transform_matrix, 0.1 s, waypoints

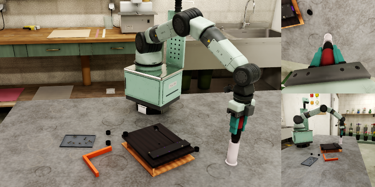R 203 560 163, 0 -1 -100, -95 33 0, 34. Camera 1141 840 712, -71 -58 -40, -63 78 0
matrix: -0.327 -0.945 -0.004 0.203 -0.945 0.327 -0.009 0.560 0.010 0.001 -1.000 0.163; gripper: 0.034

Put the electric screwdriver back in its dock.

matrix: -0.335 -0.942 -0.003 0.202 -0.942 0.335 -0.006 0.560 0.007 0.001 -1.000 0.164; gripper: 0.024
